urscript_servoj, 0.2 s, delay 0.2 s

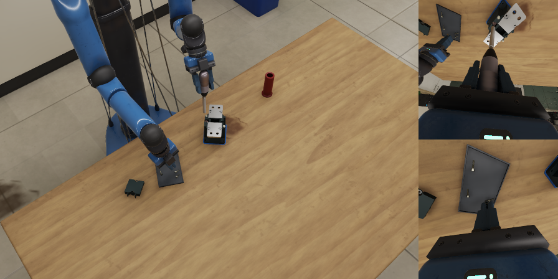R joints 1 12 81 13 -91 -2, 519 -176 62, 4 22 -98, -3 98 22, 3. L joints -28 2 131 -6 -105 10, 451 46 275, 45 -13 -88, 26 96 -1, 39. Torso joints 742. Base. Camera 1242 -577 1359, -45 37 -81, 64 77 -1
servoj([0.0197, 0.2064, 1.4211, 0.2197, -1.5887, -0.0326]) # right
rq_move(247) # right
servoj([-0.4805, 0.0295, 2.2833, -0.0965, -1.8356, 0.1703]) # left
rq_move(150) # left
set_torso([0.742])
set_base([0.000, 0.000, 0.0000])

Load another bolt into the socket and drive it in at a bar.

servoj([0.1352, 0.1777, 1.3855, 0.5535, -1.5351, 0.2593]) # right
rq_move(255) # right
servoj([-0.5957, 0.2225, 2.0715, -0.1439, -1.8149, 0.2535]) # left
rq_move(252) # left
